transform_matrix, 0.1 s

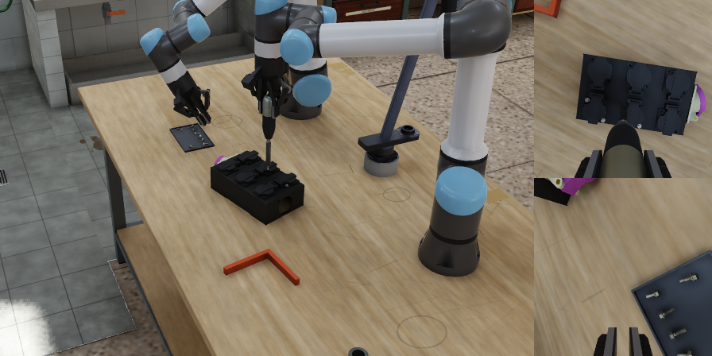R 429 -342 847, -43 29 -86, 73 -44 -52, 10. L 370 3 1042, 0 2 -100, 46 -89 -1, 34. Camera 1084 1538 1946, -35 -76 -55, -91 41 2
right matrix: 0.527 0.734 -0.427 0.429 0.849 -0.439 0.294 -0.342 0.028 -0.517 -0.855 0.847; gripper: 0.010
left matrix: 0.890 0.456 0.004 0.370 0.456 -0.890 0.016 0.003 0.011 -0.013 -1.000 1.042; gripper: 0.034

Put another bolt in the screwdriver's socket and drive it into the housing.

right matrix: 0.617 0.694 -0.372 0.435 0.785 -0.575 0.231 -0.354 -0.054 -0.434 -0.899 0.846
left matrix: 0.890 0.456 0.004 0.370 0.456 -0.890 0.017 0.003 0.011 -0.013 -1.000 1.043; gripper: 0.024
